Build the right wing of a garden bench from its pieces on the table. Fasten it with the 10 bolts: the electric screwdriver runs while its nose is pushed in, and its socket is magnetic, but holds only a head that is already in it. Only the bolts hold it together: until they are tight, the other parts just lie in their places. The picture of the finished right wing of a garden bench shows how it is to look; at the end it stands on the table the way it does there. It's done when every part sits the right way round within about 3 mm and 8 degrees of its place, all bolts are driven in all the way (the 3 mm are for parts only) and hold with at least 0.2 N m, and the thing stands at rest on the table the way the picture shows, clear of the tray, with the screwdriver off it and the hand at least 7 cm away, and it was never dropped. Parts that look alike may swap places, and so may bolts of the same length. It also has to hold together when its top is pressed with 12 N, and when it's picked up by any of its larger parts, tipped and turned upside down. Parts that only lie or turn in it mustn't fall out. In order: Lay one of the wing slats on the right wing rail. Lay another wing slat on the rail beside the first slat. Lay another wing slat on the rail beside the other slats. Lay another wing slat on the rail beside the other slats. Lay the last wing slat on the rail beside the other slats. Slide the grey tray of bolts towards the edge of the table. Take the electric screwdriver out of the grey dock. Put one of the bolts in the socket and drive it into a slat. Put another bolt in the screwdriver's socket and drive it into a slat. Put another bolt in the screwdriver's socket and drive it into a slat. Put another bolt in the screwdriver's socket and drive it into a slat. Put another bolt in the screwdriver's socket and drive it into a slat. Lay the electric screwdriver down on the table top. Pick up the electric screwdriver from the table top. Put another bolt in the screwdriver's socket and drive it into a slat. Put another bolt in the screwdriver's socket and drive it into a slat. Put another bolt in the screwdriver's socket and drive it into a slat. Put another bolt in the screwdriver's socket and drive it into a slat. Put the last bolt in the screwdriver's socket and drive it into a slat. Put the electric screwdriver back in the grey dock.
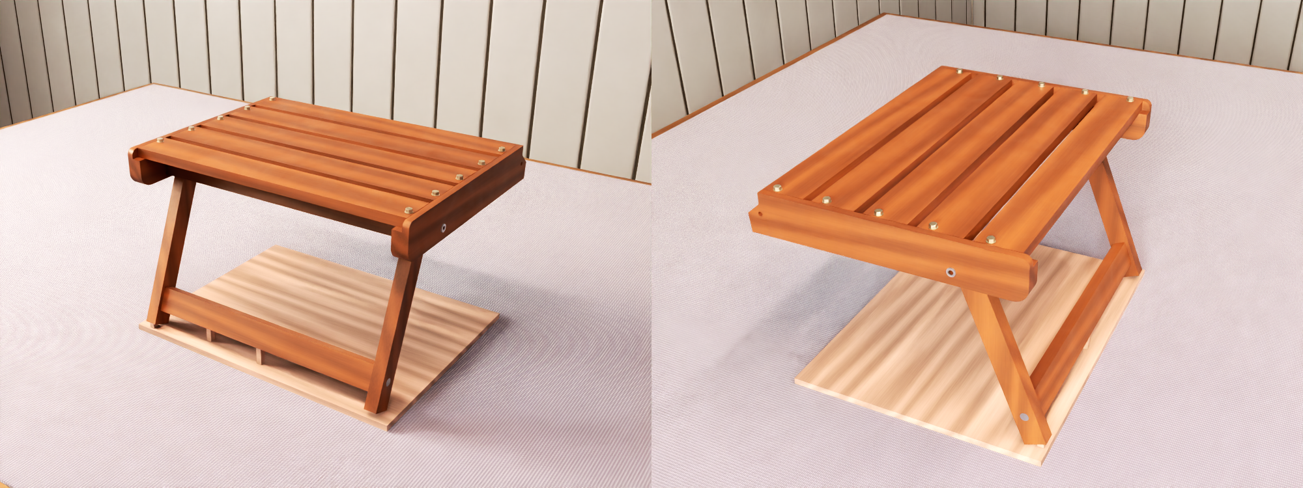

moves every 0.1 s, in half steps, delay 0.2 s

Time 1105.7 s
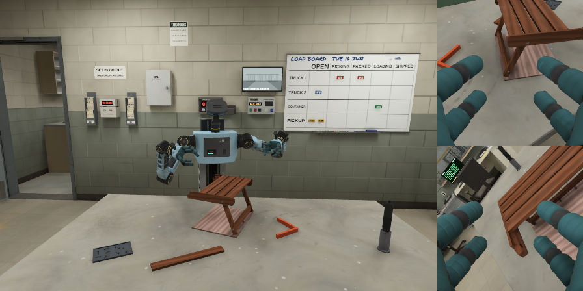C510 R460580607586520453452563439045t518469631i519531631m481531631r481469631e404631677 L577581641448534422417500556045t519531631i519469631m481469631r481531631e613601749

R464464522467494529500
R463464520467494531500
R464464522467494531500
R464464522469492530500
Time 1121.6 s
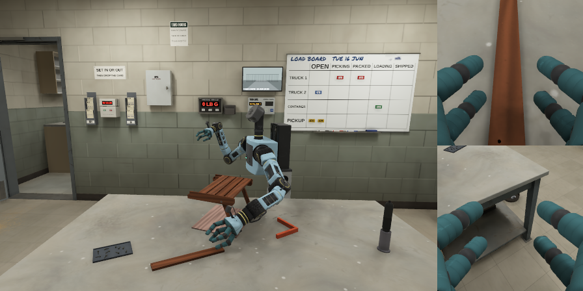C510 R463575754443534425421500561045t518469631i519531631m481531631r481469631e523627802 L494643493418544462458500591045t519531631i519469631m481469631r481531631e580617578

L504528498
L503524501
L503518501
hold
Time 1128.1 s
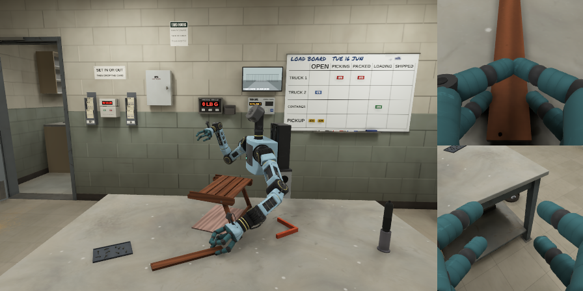C510 R463575754443534425421500561045t518469631i519531631m481531631r481469631e523627802 L495649492418544462458500591000t519508627i519496625m481476631r481523631e578620580

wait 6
Le414568543
hold
L501506502502498499500
hold
hold
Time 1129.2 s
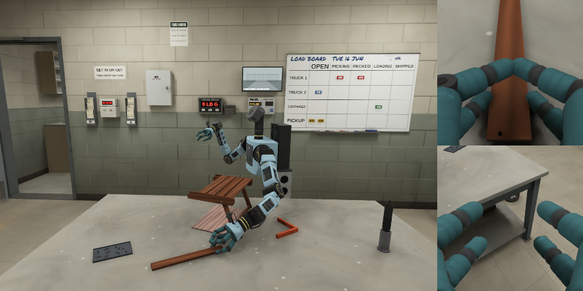C510 R463575754443534425421500561045t518469631i519531631m481531631r481469631e523627802 L495649492418543463459500591000t519508627i519496625m481476631r481523631e568628584

L503500501
L503498503
L507496501
L519494503500498500500
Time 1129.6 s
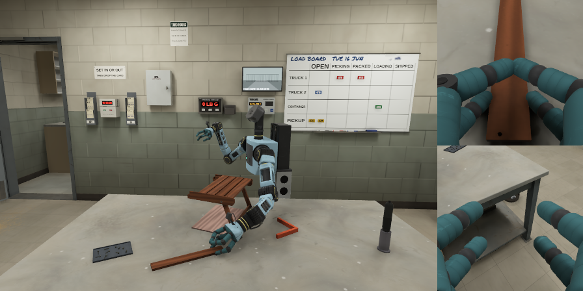C510 R463575754443534425421500561045t518469631i519531631m481531631r481469631e523627802 L495649492418544462458500591000t519508627i519496625m481476631r481523631e567628585

L531494502500496500500
L546494502500494500500
L559494501500494500500
L570496501500494500500
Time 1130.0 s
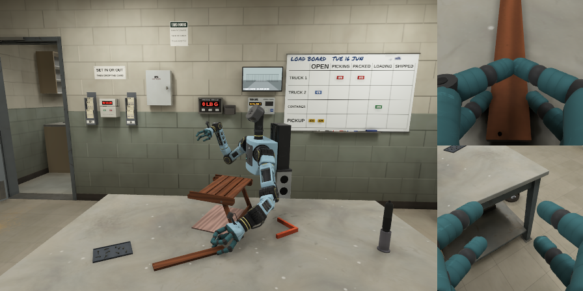C510 R463575754443534425421500561045t518469631i519531631m481531631r481469631e523627802 L498649493419544461457500590000t519508627i519496625m481476631r481523631e570630586

L577498503500492500500
L581498503500492500500
L584498504500492500500
L584498504500492500500
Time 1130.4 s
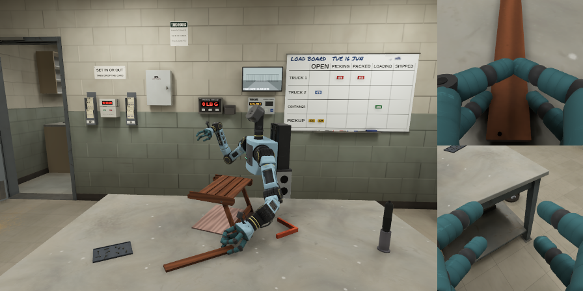C510 R463575754443534425421500561045t518469631i519531631m481531631r481469631e523627802 L510649493421544458453500588000t519508627i519496625m481476631r481523631e577633589

L584498504500492500500
L585496501500492500500
L585498501500492500500
L583498502500492500500
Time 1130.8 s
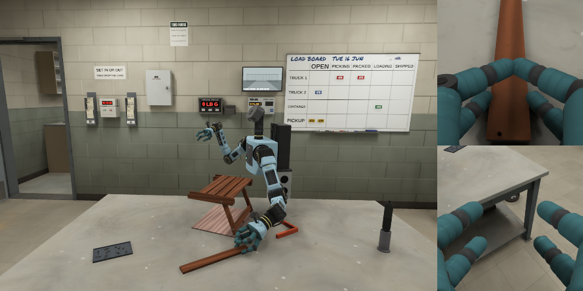C510 R463575754443534425421500561045t518469631i519531631m481531631r481469631e523627802 L524648493423544454449500586000t519508627i519496625m481476631r481523631e583636593

L584500504500492500500
L584498504500492500500
L586498503500492500500
L586498503500492500500
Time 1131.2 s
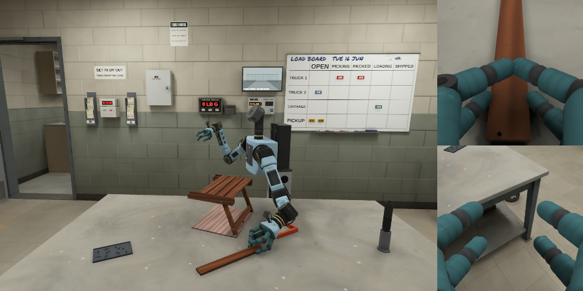C510 R463575754443534425421500561045t518469631i519531631m481531631r481469631e523627802 L539648493425544451445500583000t519508627i519496625m481476631r481523631e588637596

L585498501499492498500
L583498502500490500500
L583498502500490500500
L581498503500492500500
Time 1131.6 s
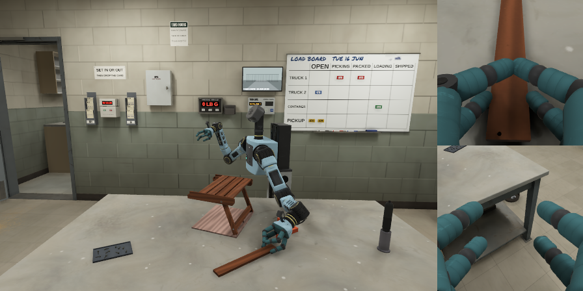C510 R463575754443534425421500561045t518469631i519531631m481531631r481469631e523627802 L553648494428544447441500581000t519508627i519496625m481476631r481523631e593637598

L583498502500492500500
L583500502500492500500
L583500502500492500500
L583500502499490498500
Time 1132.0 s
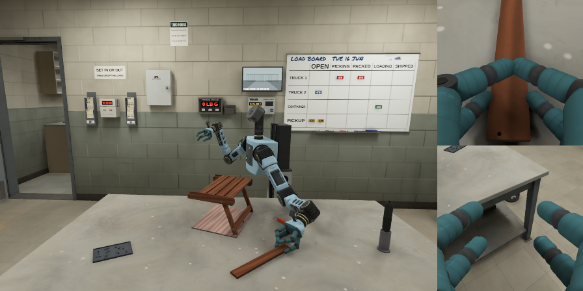C510 R463575754443534425421500561045t518469631i519531631m481531631r481469631e523627802 L567648494430544444437500578000t519508627i519496625m481476631r481523631e597636600

L581498501499492498500
L574498501500492500500
L564500502500494500500
L548502502500494500500
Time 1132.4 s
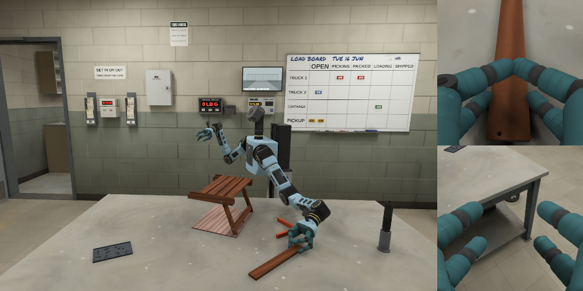C510 R463575754443534425421500561045t518469631i519531631m481531631r481469631e523627802 L581648494433544441434500575000t519508627i519496625m481476631r481523631e601635600

L535502501
L522502500
L512502502
hold
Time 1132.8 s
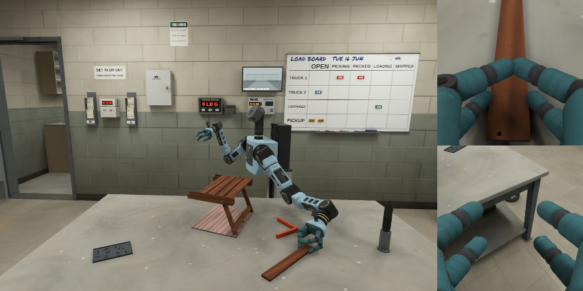C510 R463575754443534425421500561045t518469631i519531631m481531631r481469631e523627802 L589649494434544439432500573000t519508627i519496625m481476631r481523631e603633600

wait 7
Lt500498499i500504498m500525490r500476491
Lt500508502i500491503m500512496r500489496
Lt500520504i500476505m500497499r500504499
Lt500523504i500471506m500491500r500510500
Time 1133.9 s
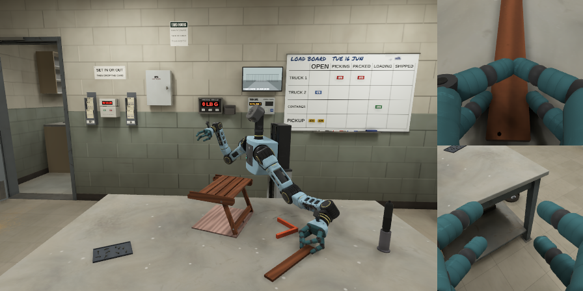C510 R463575754443534425421500561045t518469631i519531631m481531631r481469631e523627802 L590649494435544439432500573000t519509627i519496625m481476631r481523631e603633600

Lt500518503i500477504m500490500r500511500
Lt500509501m500491500
Lm500497500r500504500
Lr500501500
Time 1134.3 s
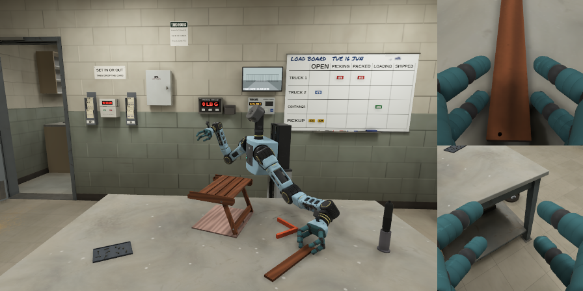C510 R463575754443534425421500561045t518469631i519531631m481531631r481469631e523627802 L590649494435544439432500573044t519531631i519470631m481468631r481531631e603633600

hold
Lr500499500
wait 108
L500498500
L500494500
L500488500m500501500
L501478502
L500468500t500498500i500503500m500503500r500497500
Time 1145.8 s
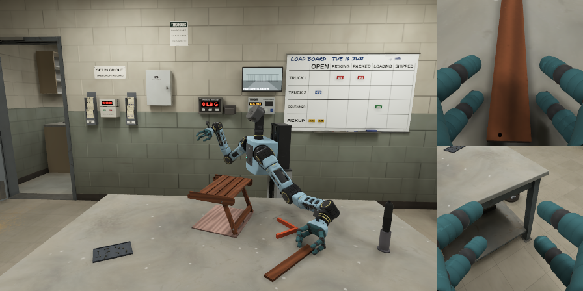C510 R463575754443534425421500561045t518469631i519531631m481531631r481469631e523627802 L590649494435544439432500573049t519533631i519468631m481467631r481533631e603633600

L497454499498500501500t500499500i500501500m500501500r500499500
L490444491495500504500t500498500i500503500m500503500r500498500
L479440481492500508500t500499500i500500499m500501500
L465442469488502514500i500500499
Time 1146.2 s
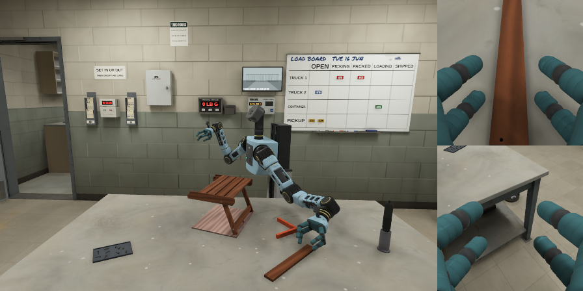C510 R463575754443534425421500561045t518469631i519531631m481531631r481469631e523627802 L590642494434544438432500573047t519532631i519469631m481468631r481532631e604632599

L453454459485502517500i500499500
L448472454482502520500
L448494454484502518500
L456514462488502514500
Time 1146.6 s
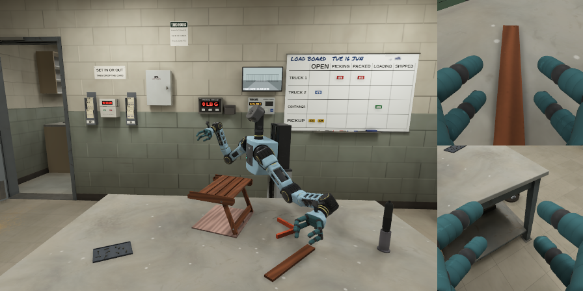C510 R463575754443534425421500561045t518469631i519531631m481531631r481469631e523627802 L582634487430533436433500574046t519531631i519469631m481469631r481531631e600630594

L467530473492500508500
L479536481
L489532489
L495522493
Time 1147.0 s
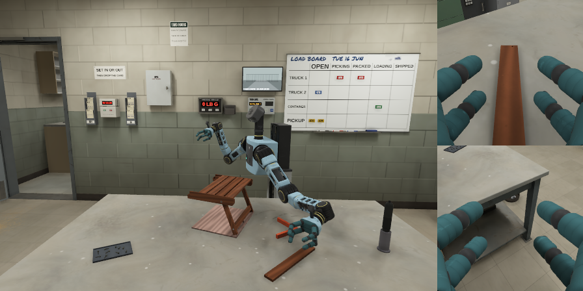C510 R463575754443534425421500561045t518469631i519531631m481531631r481469631e523627802 L576637481428525435433500574046t519531631i519468631m481469631r481531631e595629590

L497512499
hold
hold
hold
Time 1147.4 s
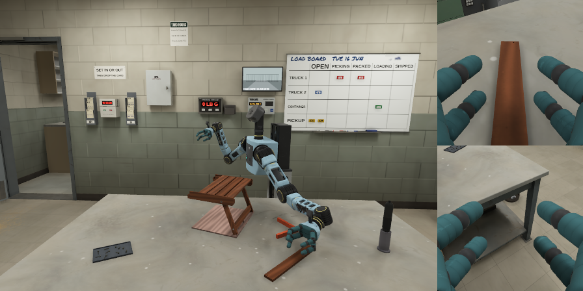C510 R463575754443534425421500561045t518469631i519531631m481531631r481469631e523627802 L575640480428525435433500574046t519531631i519468631m481469631r481531631e594629590

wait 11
L501502502
L500510500
L499520498
L499530498
L499534498
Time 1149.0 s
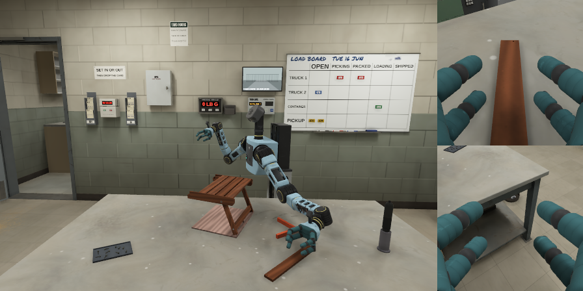C510 R463575754443534425421500561045t518469631i519531631m481531631r481469631e523627802 L575641480428525435433500574046t519531631i519468631m481469631r481531631e594629590

L500534500
L500526500
L501518502
L501510502
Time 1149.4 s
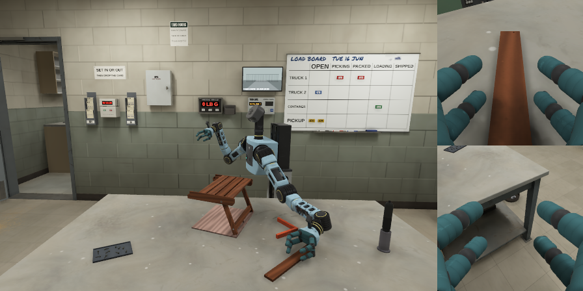C510 R463575754443534425421500561045t518469631i519531631m481531631r481469631e523627802 L575647480428525435433500574046t519531631i519468631m481469631r481531631e592628589

hold
hold
hold
hold
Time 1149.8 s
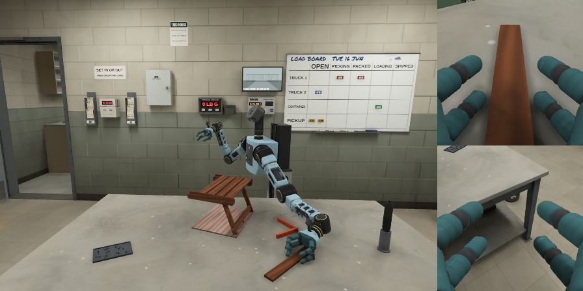C510 R463575754443534425421500561045t518469631i519531631m481531631r481469631e523627802 L575649480428525435433500574046t519531631i519468631m481469631r481531631e592628589

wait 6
L501502502
L501504502
Lr500500501
L503506501
hold
L502506499500500500500r500501500
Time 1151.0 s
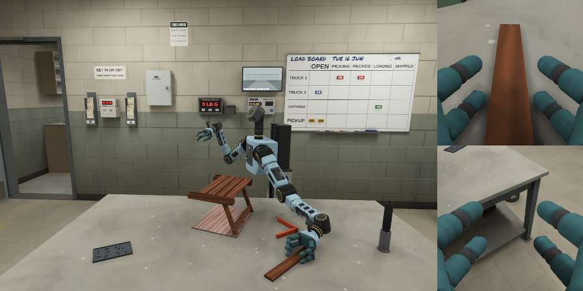C510 R463575754443534425421500561045t518469631i519531631m481531631r481469631e523627802 L575649480428524435433500574046t519531631i519468631m481469631r481531631e592628588

hold
Lt500488500i500512500m500512500r500488500
L500504500
Lt500488500i500512500m500512500
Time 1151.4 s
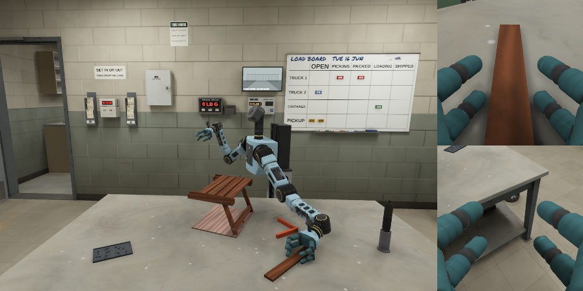C510 R463575754443534425421500561045t518469631i519531631m481531631r481469631e523627802 L575649480428524435433500574046t519531631i519468631m481469631r481531631e592627588

Li500505500m500503500r500492499
Lt500496500i500505500m500500499r500497499
Lt500497499i500504499m500507498r500491498
Lt500492496i500513495m500517494r500482494
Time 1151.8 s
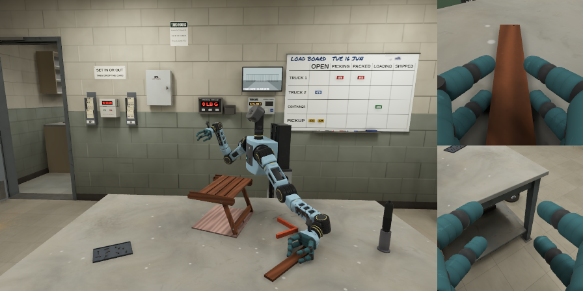C510 R463575754443534425421500561045t518469631i519531631m481531631r481469631e523627802 L575649480428524435433500574021t519518631i519480631m481475632r481526632e592628588

Lt500487494i500521490m500527490r500472489
L502506499t500486493i500522489m500530488r500469487
Lt500491496i500515492m500529488r500469487
Lt500495498i500508496m500528489r500471488
